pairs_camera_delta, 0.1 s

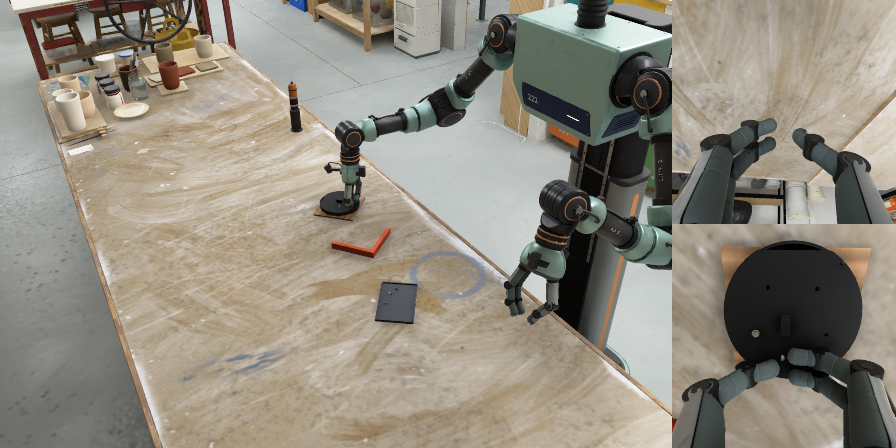R 50 -64 1999, 5 85 52, 25 -52 82, 8, tips 0 -13 129, 12 12 130, -12 12 130. L 376 175 1262, -21 92 33, 61 39 -69, 17, tips 0 18 146, 12 -16 146, -12 -16 146. Base. Camera 1108, -6 -82 -57

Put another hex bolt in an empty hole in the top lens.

R: position x=-2 y=-2 z=-1 grip=+1 thumb thumb_x=+0 thumb_y=+0 thumb_z=+0 index index_x=+0 index_y=+0 index_z=+0 middle middle_x=+0 middle_y=+0 middle_z=+0 | L: position x=+0 y=+0 z=+0 grip=+1 thumb thumb_x=+0 thumb_y=+0 thumb_z=+0 index index_x=+0 index_y=+1 index_z=+0 middle middle_x=+0 middle_y=+0 middle_z=+0 | base forward=+0 left=+0 turn_left=+0.0
